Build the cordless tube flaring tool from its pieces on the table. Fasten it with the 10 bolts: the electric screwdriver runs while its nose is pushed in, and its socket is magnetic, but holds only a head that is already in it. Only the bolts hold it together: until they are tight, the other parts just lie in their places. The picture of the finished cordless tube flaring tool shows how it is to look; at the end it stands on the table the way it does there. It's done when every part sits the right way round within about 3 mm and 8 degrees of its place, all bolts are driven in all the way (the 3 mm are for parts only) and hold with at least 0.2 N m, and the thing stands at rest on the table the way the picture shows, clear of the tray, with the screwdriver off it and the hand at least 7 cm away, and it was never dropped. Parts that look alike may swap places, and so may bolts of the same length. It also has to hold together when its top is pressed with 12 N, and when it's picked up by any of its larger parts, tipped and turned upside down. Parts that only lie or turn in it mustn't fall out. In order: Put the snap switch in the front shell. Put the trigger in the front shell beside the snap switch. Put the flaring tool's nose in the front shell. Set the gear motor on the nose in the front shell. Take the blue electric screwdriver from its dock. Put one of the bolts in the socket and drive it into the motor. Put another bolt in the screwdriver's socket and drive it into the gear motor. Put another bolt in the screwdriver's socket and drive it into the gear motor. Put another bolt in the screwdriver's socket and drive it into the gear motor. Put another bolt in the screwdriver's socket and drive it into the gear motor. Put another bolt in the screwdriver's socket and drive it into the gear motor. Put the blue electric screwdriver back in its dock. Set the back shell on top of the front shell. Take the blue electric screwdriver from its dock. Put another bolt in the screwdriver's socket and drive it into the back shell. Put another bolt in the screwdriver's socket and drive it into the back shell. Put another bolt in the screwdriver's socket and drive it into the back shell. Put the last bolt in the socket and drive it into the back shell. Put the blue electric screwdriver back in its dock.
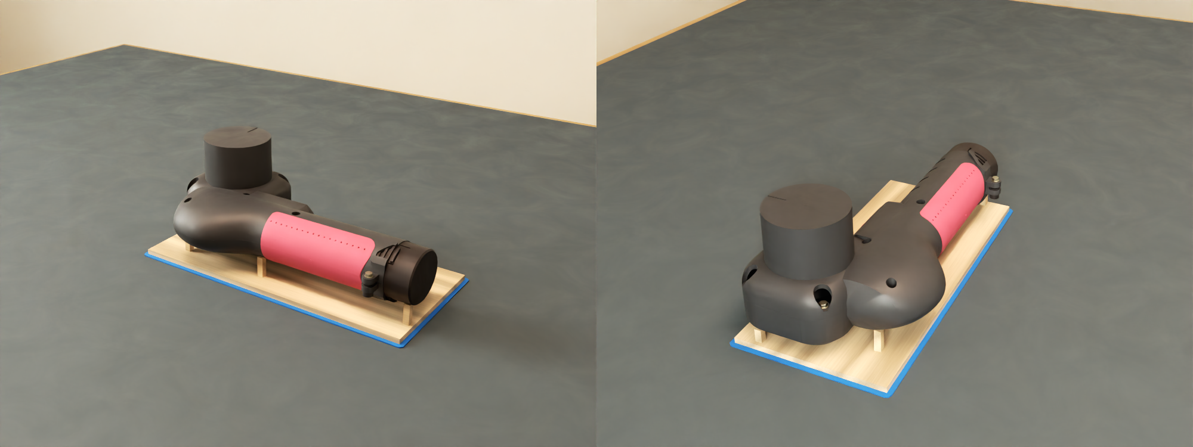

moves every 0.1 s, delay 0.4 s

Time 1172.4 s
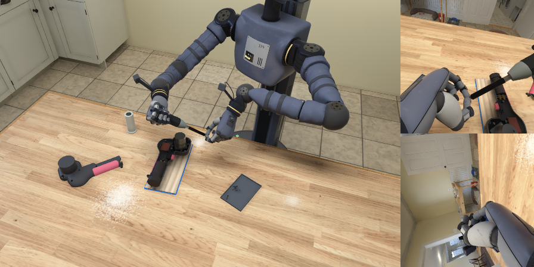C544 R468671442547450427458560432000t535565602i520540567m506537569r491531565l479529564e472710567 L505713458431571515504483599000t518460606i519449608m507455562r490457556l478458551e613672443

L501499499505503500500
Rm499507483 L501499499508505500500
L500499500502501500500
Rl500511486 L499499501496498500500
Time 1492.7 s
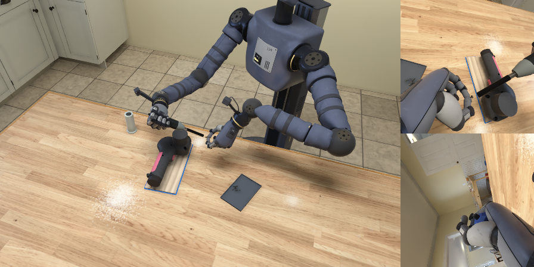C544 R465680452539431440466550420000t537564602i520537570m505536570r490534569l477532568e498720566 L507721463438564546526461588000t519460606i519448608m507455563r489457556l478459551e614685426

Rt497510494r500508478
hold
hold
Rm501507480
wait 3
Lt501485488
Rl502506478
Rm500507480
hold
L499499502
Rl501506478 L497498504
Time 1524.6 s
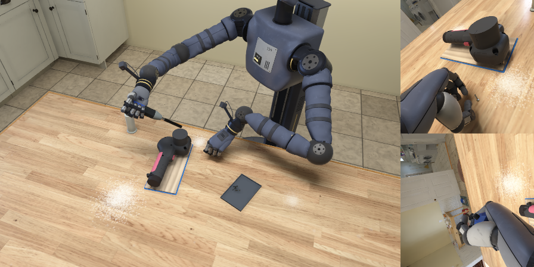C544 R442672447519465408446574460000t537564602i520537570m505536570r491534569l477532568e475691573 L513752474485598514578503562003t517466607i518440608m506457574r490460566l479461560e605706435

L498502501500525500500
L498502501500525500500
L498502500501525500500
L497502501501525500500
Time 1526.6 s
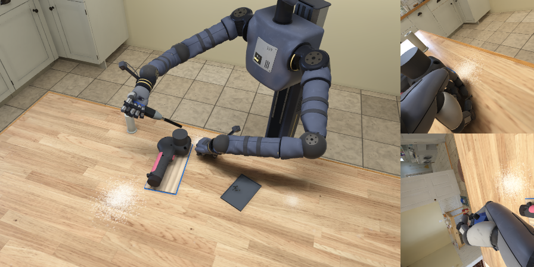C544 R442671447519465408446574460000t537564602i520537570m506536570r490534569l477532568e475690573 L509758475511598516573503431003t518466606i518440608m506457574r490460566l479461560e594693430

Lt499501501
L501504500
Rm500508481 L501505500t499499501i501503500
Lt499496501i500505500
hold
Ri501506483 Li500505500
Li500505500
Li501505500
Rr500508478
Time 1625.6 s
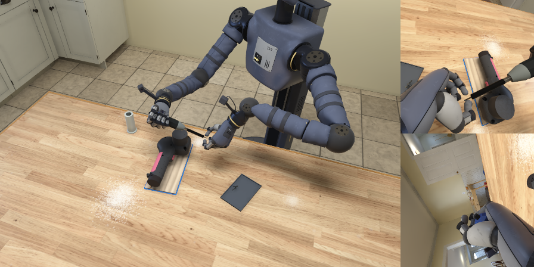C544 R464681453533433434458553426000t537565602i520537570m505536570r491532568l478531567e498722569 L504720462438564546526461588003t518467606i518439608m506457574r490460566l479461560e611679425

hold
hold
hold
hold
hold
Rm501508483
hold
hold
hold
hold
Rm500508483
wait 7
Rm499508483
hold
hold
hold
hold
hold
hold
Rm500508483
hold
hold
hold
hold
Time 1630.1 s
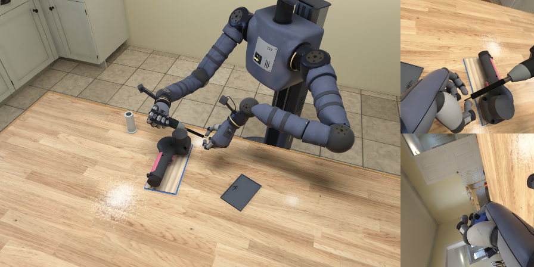C544 R464681453533433434458553426000t537565602i520537570m506536570r491532568l478531567e498722569 L504720462438564546526461588003t518467606i518439608m506457574r490460566l479461560e611679425

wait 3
R498497500 L503499499
R494494499m500508483 L508498497
R491491495502502505500 L513500494500498497500t500502500i500499500
R490491487504505513500 L516506490499495492500e505493499
R490493479506508520500 L518514485497491487500
R490495474507510526500 L520522481496488482500
R491496470508511529500e488473482 L521526478495487479500
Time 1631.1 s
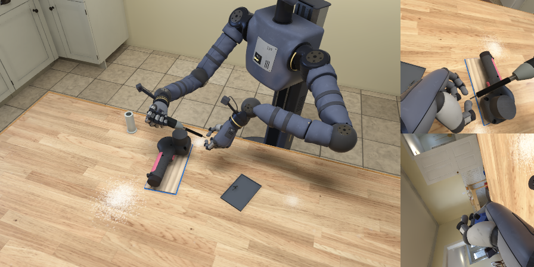C544 R462679452534434433457553426000t537565602i520537570m506536570r491532568l478531567e498721568 L506719461438564546525461589004t518467606i518439608m506457574r490460566l479461560e613679425

R492496468509512530500e485467483 L522526477494487478500
R492496468509512530500m499508483e486463483 L524525478493487478500
R493495469509512529500e490462481 L525524479491487478500
R494497472508512527500e496467480 L524524480491488478500
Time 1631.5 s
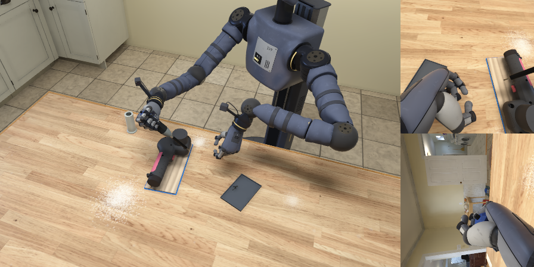C544 R458677442544453424433539437000t537565602i520537570m506536570r491532568l478531567e494714562 L515727453448578534503462592006t518468606i518438608m506457574r490460566l479461560e613677424

R494500476507510524500e504474479 L522522482491489480500e480503502
R496507482506507517500t496509495e510485481 L520520484492491483500
R499515490503504509500e511498487 L516516487493493486500
R501519497 L512513490494494489500
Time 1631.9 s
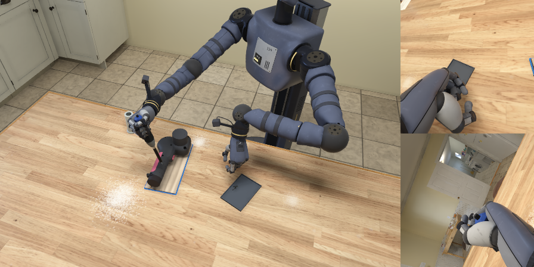C544 R455677428545483412412510453000t537565602i520537570m505536570r491532568l478531567e490699553 L527739443472594517474476593006t518468606i518438608m506457574r490460566l479461560e606679425

R501516499501501500500 L507508493496496492500
R501509500e503501499 L504505496498498495500
Rm500508483
R501500500501500501500
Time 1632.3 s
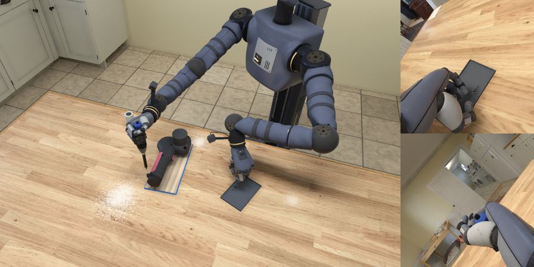C544 R454682422539497408408493461000t536565602i520537570m505536570r491532568l478531567e493694546 L536748436494600504458494591006t518468606i518438608m506457574r490460566l479461560e599681425

hold
Rt497509494
hold
hold
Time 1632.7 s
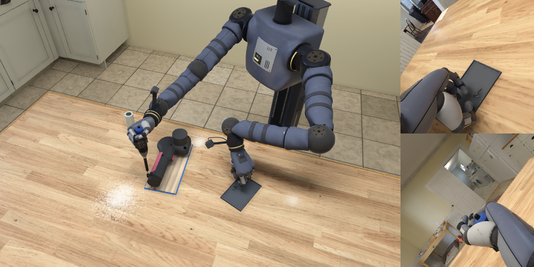C544 R455686422539497408408493462000t536565602i520537570m505536570r491532568l478531567e495696545 L537750434500600501455499589006t518468606i518438608m506457574r490460566l479461560e597682426

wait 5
Rt498509495m501508483
hold
hold
hold
hold
Rm500508483
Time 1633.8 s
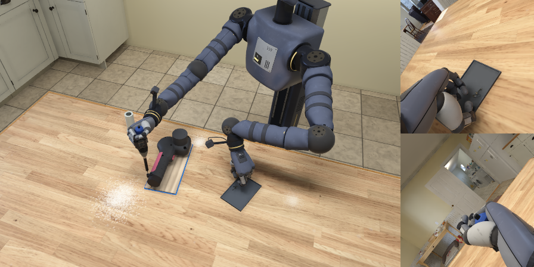C544 R455686422539497408408493462000t537565603i520537570m506536570r491532568l478531567e495696545 L537749434500600501455499590006t518468606i518438608m506457574r490460566l479461560e597682426

hold
hold
hold
Rl501508478
hold
hold
hold
Rt497510494
Rm499508483
Rl500508478
hold
hold
hold
hold
hold
Rt496510493m500508483
hold
Rr500510478
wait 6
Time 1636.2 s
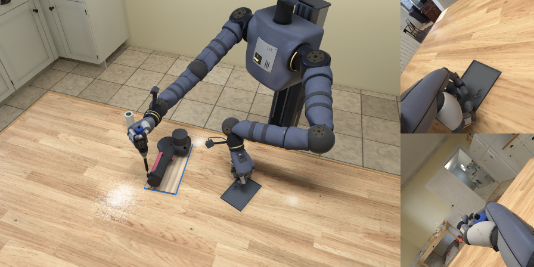C544 R455686422539497408408493462000t537565602i520537570m505536570r491532568l478530567e495696545 L537750434500600501455499590006t518468606i518438608m506457574r490460566l479461560e597682426

hold
Rt497509495r499509478
hold
hold
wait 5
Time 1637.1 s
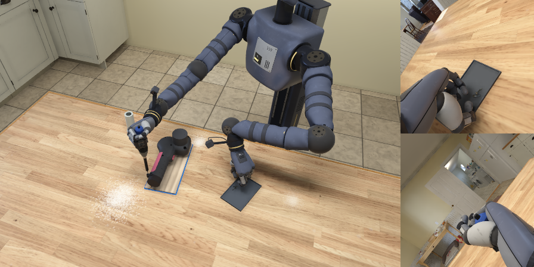C544 R455686422539497408408493462000t537565602i520537570m505536570r491532568l478530567e495696545 L537750434500600501455499590006t518468606i518438608m506457574r490460566l479461560e597682426

R500500500
R499502500m501508483
R500504501e500501499
hold
R500500500t498509494
hold
Rm500508483
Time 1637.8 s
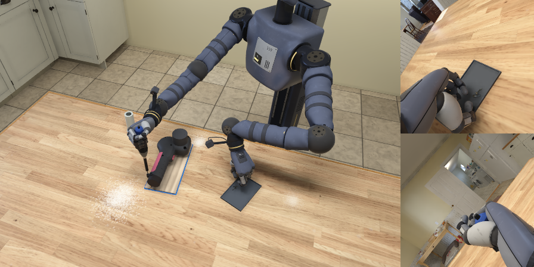C544 R455687422539497408408493462000t537565602i520537570m506536570r491532568l478530567e496697545 L537749434500600501455499590006t518468606i518438608m506457574r490460566l479461560e597682426

Rr499509478
hold
hold
hold
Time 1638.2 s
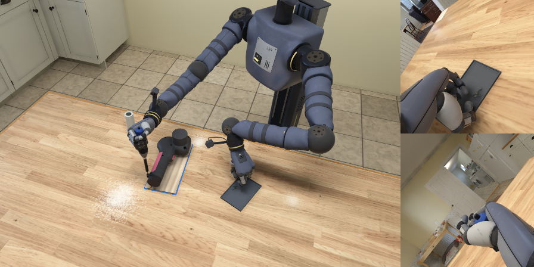C544 R455687422539497408408493462000t537565602i520537570m506536570r491532568l478530567e496697545 L537749434500600501455499590006t518468606i518438608m506457574r490460566l479461560e597682426

hold
hold
Rt497509494
Rm499508483
hold
hold
hold
Rt496509495
hold
hold
hold
Rm500508483
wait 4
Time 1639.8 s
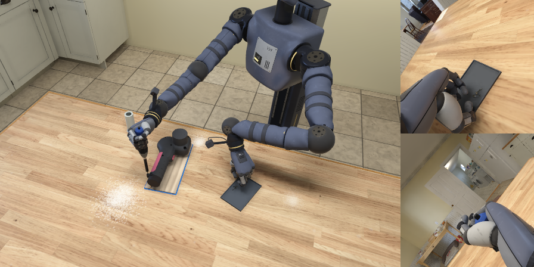C544 R455687422539497408408493462000t537565602i520537570m505536570r491532568l478530567e496697545 L537750434500600501455499590006t518468606i518438608m506457574r490460566l479461560e597682426

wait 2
R500500500
R500501500e499498500
R500502500
R499502500e500497498
R499502499e500497498
R500501499
R501500500t497509495e497498502
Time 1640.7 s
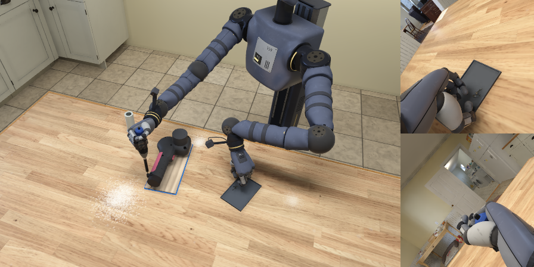C544 R455688422539497408408493462000t537565602i520537570m505536570r491532568l478530567e496697545 L537749434500600501455499590006t518468606i518438608m506457574r490460566l479461560e597682426

hold
R500499502m501508483e496499502
Re496498502
R498500501
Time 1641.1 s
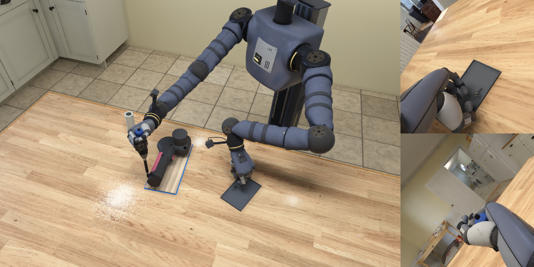C544 R455689422539497408408493462000t537565602i520537570m505536570r491532568l478530567e497697544 L537750434500600501455499590006t518468606i518438608m506457574r490460566l479461560e597682426

R497499499e499495498
R499499498
R501499497t497509494m500508483
R502499498501500501500e500496498
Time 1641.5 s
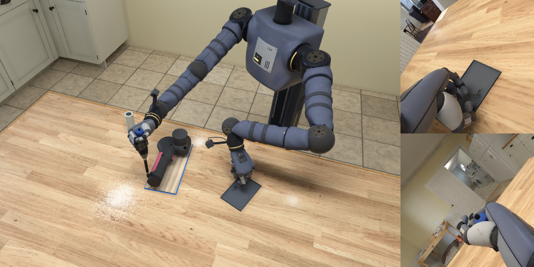C544 R455689422539497408408493462000t537565603i520537570m506536570r491532568l478530567e495697545 L537750434500600501455499590006t518468606i518438608m506457574r490460566l479461560e597682426

R503499500e497498502
R502499502e495500505
R500500503
R499499502e497498502
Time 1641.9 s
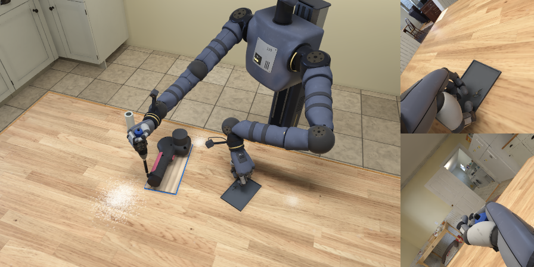C544 R454689421539497408408493462000t537565603i520537570m506536570r491532568l478530567e496696544 L537750434500600501455499590006t518468606i518438608m506457574r490460566l479461560e597682426

R498500500e499496499
R498500499
R499500499
R500500500t498509494m499508483
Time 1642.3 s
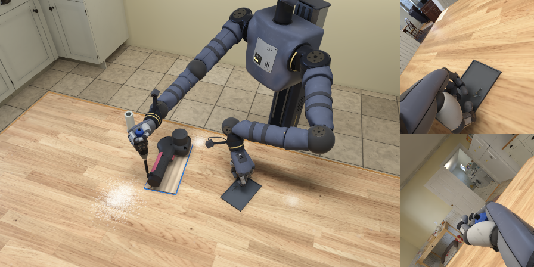C544 R455689422539498408408492462000t537565602i520537570m506536570r491532568l478530567e494696546 L537750434500600501455499590006t518468606i518438608m506457574r490460566l479461560e597682426

hold
hold
hold
hold
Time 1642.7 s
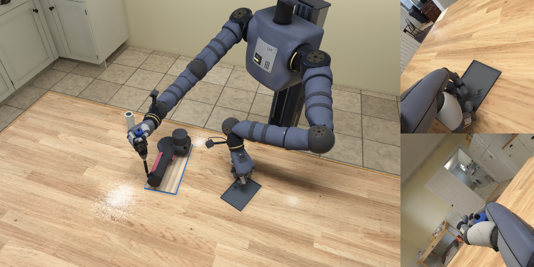C544 R454689422539497408408493462000t537565602i520537570m506536570r491532568l478530567e495695545 L537750434500600501455499590006t518468606i518438608m506457574r490460566l479461560e597682426

hold
Rt497509495
hold
Rm500508483
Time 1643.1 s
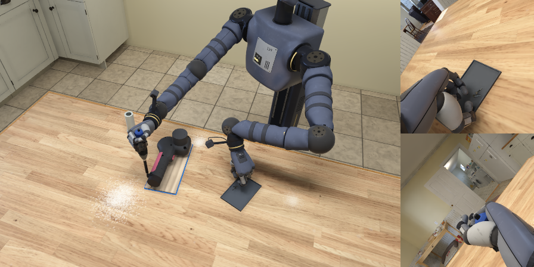C544 R454689422539498408408493462000t537565602i520537570m505536570r491532568l478530567e495695545 L537749434500600501455499590006t518468606i518438608m506457574r490460566l479461560e597682426

hold
hold
hold
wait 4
Rt496509494
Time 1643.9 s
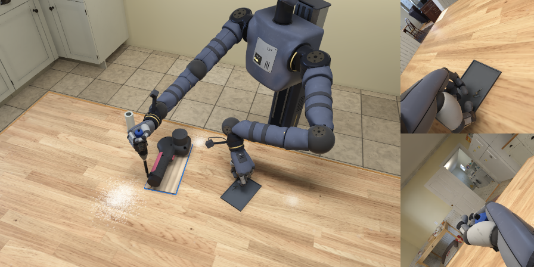C544 R454689422539498408408493462000t537565602i520537570m505536570r491532568l478530567e495695545 L537749434500600501455499590006t518468606i518438608m506457574r490460566l479461560e597682426

hold
hold
hold
hold
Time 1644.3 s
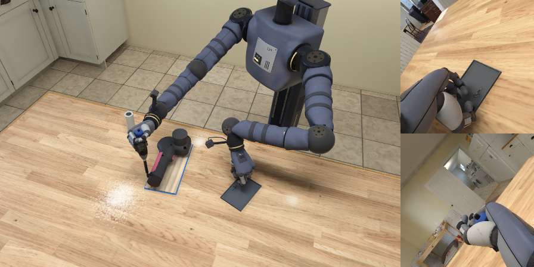C544 R454689422539498408408493462000t537565602i520537570m505536570r491532568l478530567e495695545 L537749434500600501455499590006t518468606i518438608m506457574r490460566l479461560e597682426

hold
hold
hold
hold
